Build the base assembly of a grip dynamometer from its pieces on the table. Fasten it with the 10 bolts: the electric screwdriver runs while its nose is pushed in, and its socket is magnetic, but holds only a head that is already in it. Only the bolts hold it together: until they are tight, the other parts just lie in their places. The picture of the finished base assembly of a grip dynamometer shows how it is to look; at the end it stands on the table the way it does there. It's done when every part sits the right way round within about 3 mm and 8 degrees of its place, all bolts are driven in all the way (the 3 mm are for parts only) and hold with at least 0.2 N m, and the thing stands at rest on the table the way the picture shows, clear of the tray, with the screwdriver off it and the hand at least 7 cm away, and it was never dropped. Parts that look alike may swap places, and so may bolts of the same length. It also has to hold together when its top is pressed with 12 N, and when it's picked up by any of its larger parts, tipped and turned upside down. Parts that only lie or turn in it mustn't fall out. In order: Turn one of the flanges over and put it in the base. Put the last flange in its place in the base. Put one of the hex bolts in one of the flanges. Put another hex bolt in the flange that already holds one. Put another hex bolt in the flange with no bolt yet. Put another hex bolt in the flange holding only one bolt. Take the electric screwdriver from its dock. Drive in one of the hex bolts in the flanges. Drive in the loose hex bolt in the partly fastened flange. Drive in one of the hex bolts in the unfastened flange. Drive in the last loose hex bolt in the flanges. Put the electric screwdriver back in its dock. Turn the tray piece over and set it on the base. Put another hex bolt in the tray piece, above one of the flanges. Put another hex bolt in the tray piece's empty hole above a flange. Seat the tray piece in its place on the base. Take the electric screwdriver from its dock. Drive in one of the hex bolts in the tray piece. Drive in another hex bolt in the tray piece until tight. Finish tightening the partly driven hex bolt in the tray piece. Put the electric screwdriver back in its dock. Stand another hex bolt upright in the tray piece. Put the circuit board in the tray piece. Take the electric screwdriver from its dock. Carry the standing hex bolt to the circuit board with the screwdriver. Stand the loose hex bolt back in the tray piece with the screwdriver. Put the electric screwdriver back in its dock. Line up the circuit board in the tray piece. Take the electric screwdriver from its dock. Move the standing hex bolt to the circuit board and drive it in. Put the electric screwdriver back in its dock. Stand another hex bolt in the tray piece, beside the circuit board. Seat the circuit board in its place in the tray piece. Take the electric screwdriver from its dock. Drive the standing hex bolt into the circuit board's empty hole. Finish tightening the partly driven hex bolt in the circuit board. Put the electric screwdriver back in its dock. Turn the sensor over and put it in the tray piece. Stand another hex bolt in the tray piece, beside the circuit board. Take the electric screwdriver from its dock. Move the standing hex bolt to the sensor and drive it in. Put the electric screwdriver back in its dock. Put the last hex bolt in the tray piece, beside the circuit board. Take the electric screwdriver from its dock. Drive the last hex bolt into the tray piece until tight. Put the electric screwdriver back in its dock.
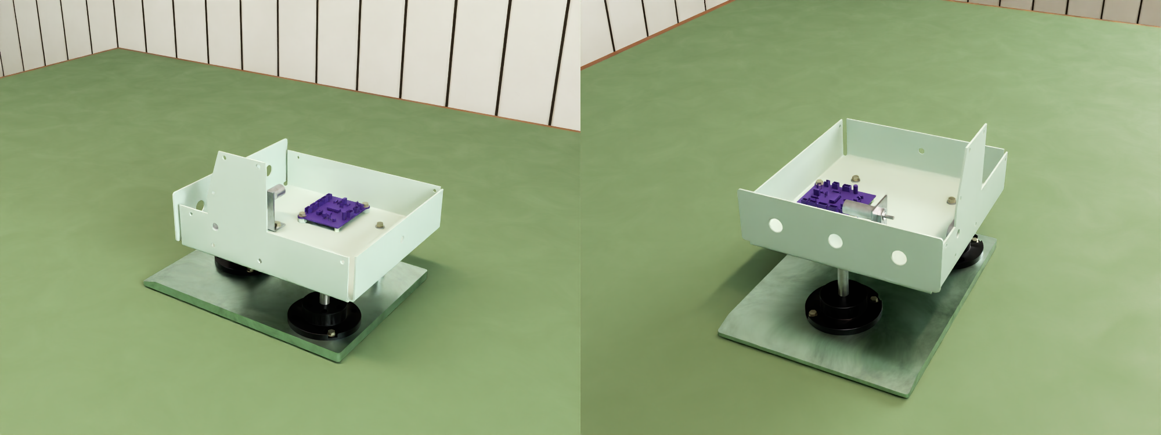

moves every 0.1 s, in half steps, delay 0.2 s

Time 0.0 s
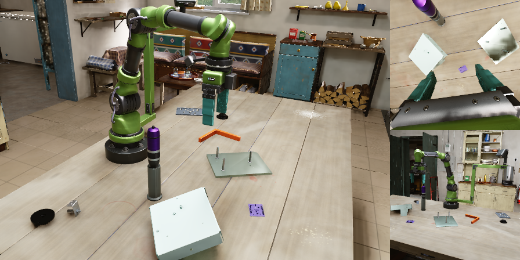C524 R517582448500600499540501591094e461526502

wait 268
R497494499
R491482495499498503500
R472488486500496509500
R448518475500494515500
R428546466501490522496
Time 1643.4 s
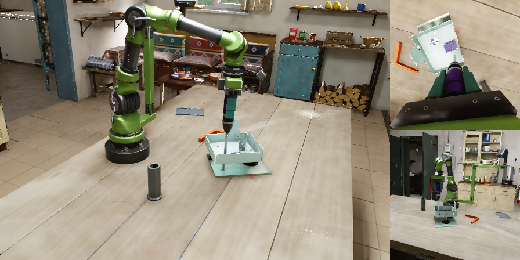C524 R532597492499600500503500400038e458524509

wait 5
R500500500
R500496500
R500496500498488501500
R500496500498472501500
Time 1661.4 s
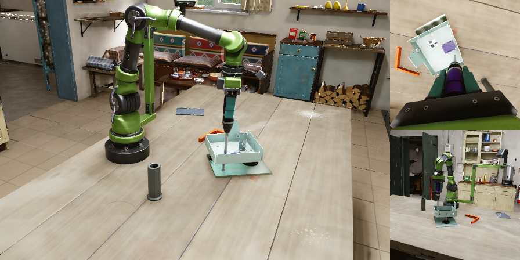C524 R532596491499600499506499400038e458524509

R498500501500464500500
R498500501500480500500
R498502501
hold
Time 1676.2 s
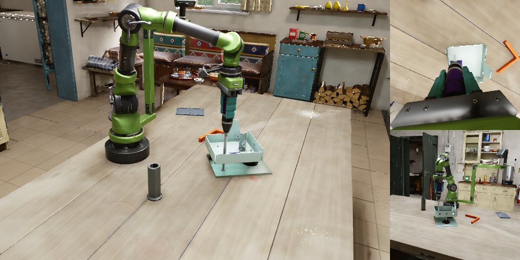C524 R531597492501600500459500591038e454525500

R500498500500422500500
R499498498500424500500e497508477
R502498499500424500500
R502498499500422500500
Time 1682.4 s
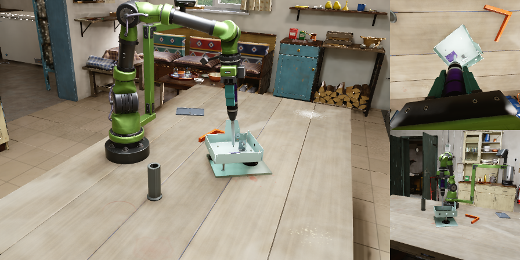C524 R535589501513599501543493590038e451522512

R503496507509566496500
R504496509510564498500
R504498509510564498500
R504498509512564497500
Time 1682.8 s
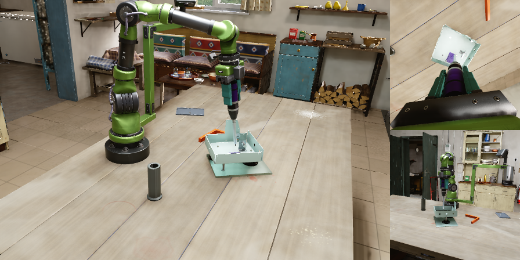C524 R536589502516599501575487564038e450522515

R501498508512564497500
R504498509513564499500
R504500509513562499500
R508508509512554497500
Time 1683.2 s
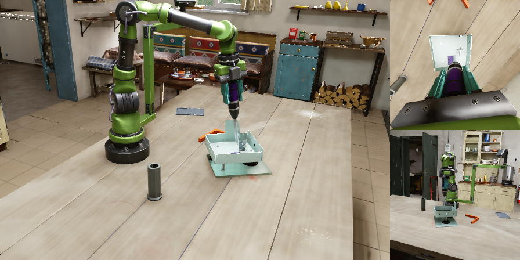C524 R537589505519598502597481516038e450521517

R509518507507542497500
R511528506504522500500
R511528504e511504476
R505516502
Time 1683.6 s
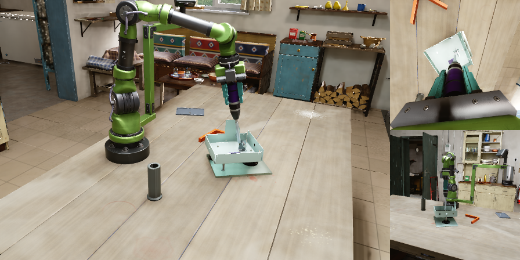C524 R538592506521598501597479486038e451522515

hold
hold
hold
hold
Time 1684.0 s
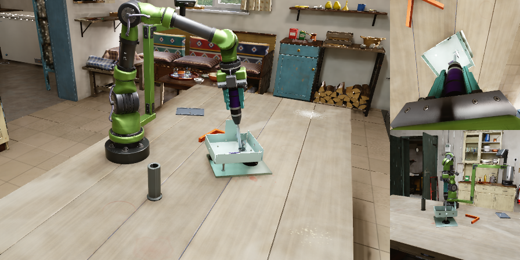C524 R539595506520598502597480485038e452522513

hold
hold
hold
hold
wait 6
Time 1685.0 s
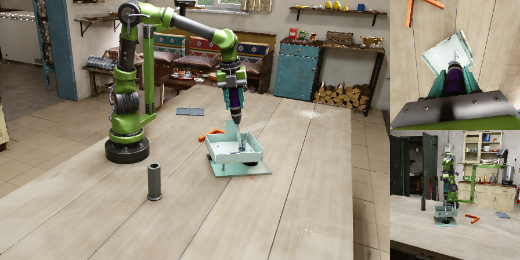C524 R539595506521598502597480485038e452522513

hold
hold
hold
hold
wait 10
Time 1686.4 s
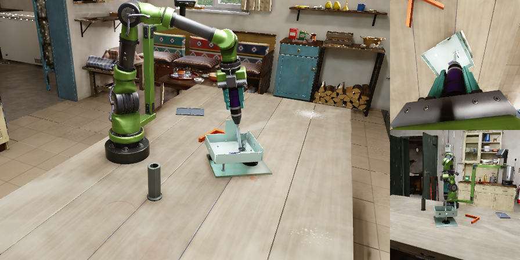C524 R539595506520598502597480485038e452522513

hold
hold
hold
hold
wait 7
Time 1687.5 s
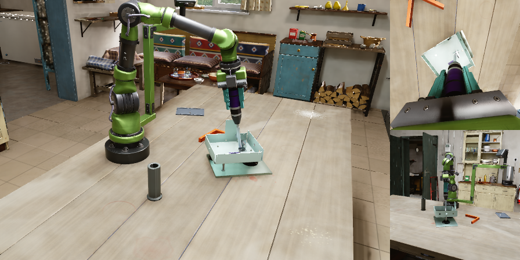C524 R539595506520598502597480485038e452522513

hold
hold
hold
hold
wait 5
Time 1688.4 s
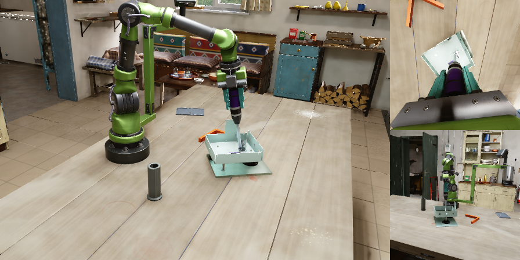C524 R539595506520598502597480485038e452522513

hold
hold
hold
hold
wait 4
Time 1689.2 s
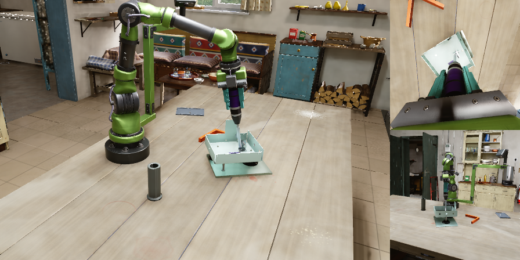C524 R539595506520598502597480485038e452522513

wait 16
R502502504
R502504506
R502504504
R501502502
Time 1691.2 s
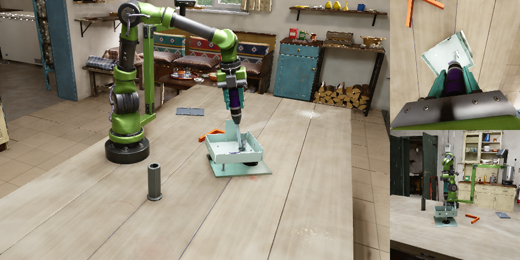C524 R539596507521598502597480485038e452522513

R500502500
R500502500
hold
R500500500
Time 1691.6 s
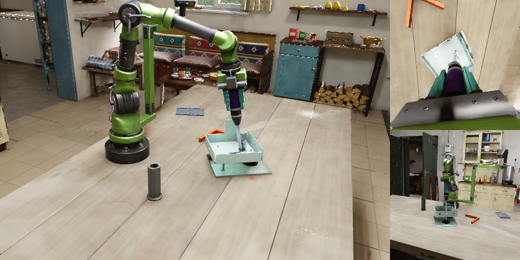C524 R540597507521598502597480485038e452522513

R497500499
hold
hold
R498498501
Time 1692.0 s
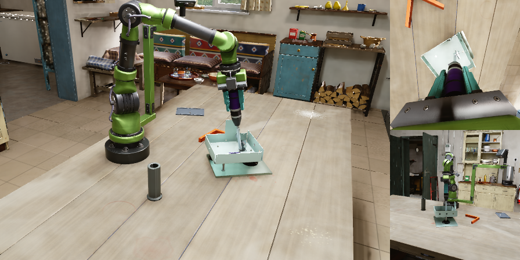C524 R539597507521598502597480485038e452522513

R497498499
R497498499
hold
R500498500
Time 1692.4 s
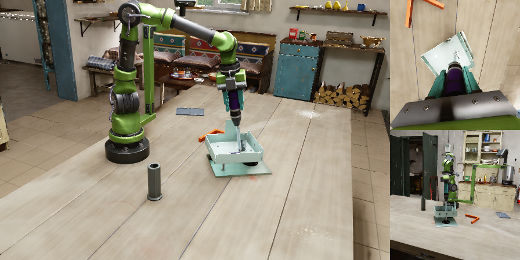C524 R539597507521598502597480485038e452522513

R505498502498500505500
R510498502497500508500
R512498502500500509500
R512496502500502509500
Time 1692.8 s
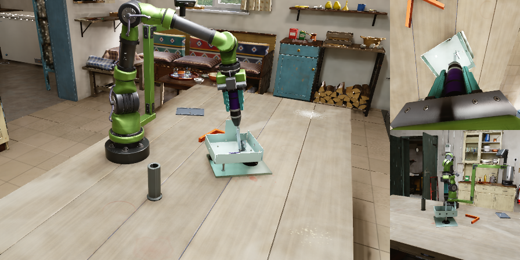C524 R540597507518598501597482486038e454523511

R512496503498500510500
R512496502497500508500
hold
R502498499
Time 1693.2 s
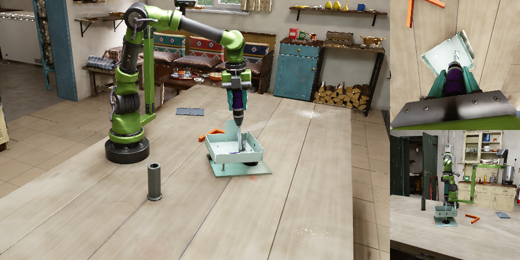C524 R543597508513599500598488486038e460525506

hold
hold
hold
hold
